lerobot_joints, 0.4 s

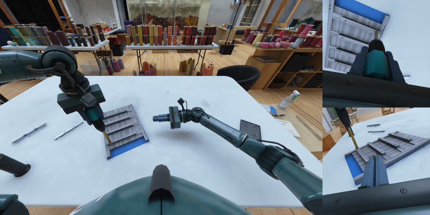R joints 43 29 -59 82 -47 49 -86, 480 30 84, -1 99 -12, 100 1 -1, 2. L joints 120 59 -111 120 -75 87 -88, 383 244 192, 0 0 -100, -57 82 0, 33. Torso joints 316. Base. Head 0 42. Camera 112 0 491, 74 0 -67, 0 -100 0
{"right_j1.pos": 43.4, "right_j2.pos": 29.1, "right_j3.pos": -59.0, "right_j4.pos": 81.6, "right_j5.pos": -47.0, "right_j6.pos": 48.5, "right_j7.pos": -86.5, "right_grip.pos": 1, "left_j1.pos": 119.8, "left_j2.pos": 59.3, "left_j3.pos": -111.4, "left_j4.pos": 119.8, "left_j5.pos": -74.8, "left_j6.pos": 86.9, "left_j7.pos": -87.9, "left_grip.pos": 30, "t1.pos": 316.0, "forward.pos": 0.0, "left.pos": 0.0, "turn_left.pos": 0.0, "pan.pos": 0.1, "tilt.pos": 42.0}

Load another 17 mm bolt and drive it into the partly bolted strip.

{"right_j1.pos": 43.5, "right_j2.pos": 29.1, "right_j3.pos": -59.0, "right_j4.pos": 81.6, "right_j5.pos": -47.0, "right_j6.pos": 48.5, "right_j7.pos": -86.5, "right_grip.pos": 0, "left_j1.pos": 119.8, "left_j2.pos": 59.4, "left_j3.pos": -111.2, "left_j4.pos": 119.7, "left_j5.pos": -74.5, "left_j6.pos": 87.1, "left_j7.pos": -88.3, "left_grip.pos": 0, "t1.pos": 315.7, "forward.pos": 0.0, "left.pos": 0.0, "turn_left.pos": 0.0, "pan.pos": 0.1, "tilt.pos": 41.9}
